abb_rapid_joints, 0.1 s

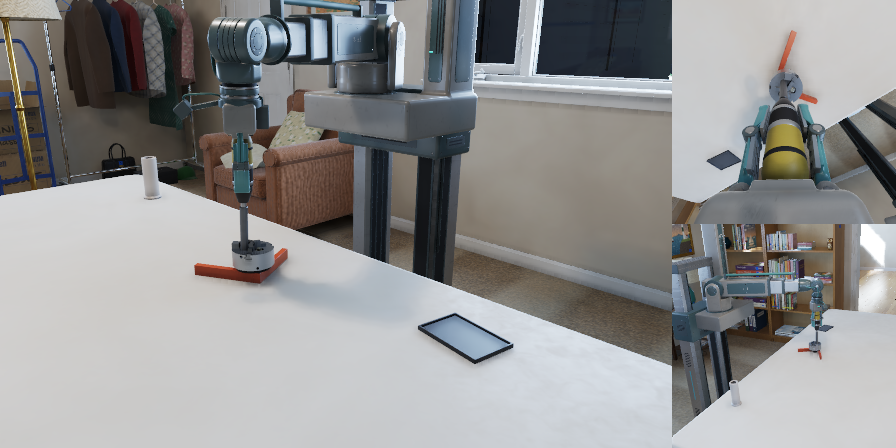R joints -23 89 60 60 -2 -91 61, 580 210 184, -1 -5 -100, -61 -79 4, 34. Torso joints 689. Base. Camera 1104 983 405, -66 -68 -31, -72 69 0
MoveAbsJ [-22.6,89.1,59.7,59.7,-2.3,-90.8,60.5], vmax, fine, tool0;
g_MoveTo 34.5;
Set_torso [688.5];
Set_base [0.0,0.0,0.0];

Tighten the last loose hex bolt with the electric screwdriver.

MoveAbsJ [-22.1,88.0,59.7,59.7,-0.1,-88.8,59.9], vmax, fine, tool0;
g_MoveTo 19.9;
Set_torso [687.4];
Set_base [0.0,-0.1,0.0];
